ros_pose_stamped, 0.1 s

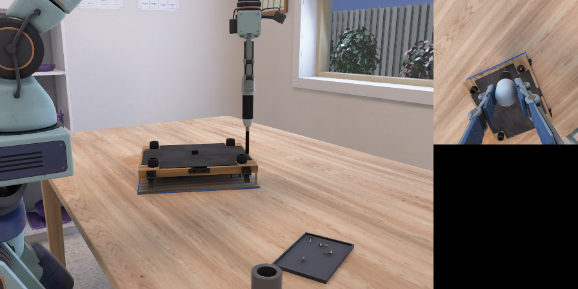R 607 87 268, 0 -1 -100, -54 -84 1, 36. Base. Camera -43 -867 375, 48 84 -24, 87 -50 -1
pose: {position: {x: 0.6072, y: 0.0873, z: 0.2678}, orientation: {x: 0.960, y: -0.279, z: 0.001, w: 0.003}}
gripper: {position: 0.0357}
base: {forward: 0.0000, left: 0.0000, turn_left: 0.000}

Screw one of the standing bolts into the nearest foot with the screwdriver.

pose: {position: {x: 0.6077, y: 0.0874, z: 0.2688}, orientation: {x: 0.960, y: -0.279, z: 0.001, w: 0.004}}
gripper: {position: 0.0261}
base: {forward: 0.0000, left: 0.0002, turn_left: 0.000}
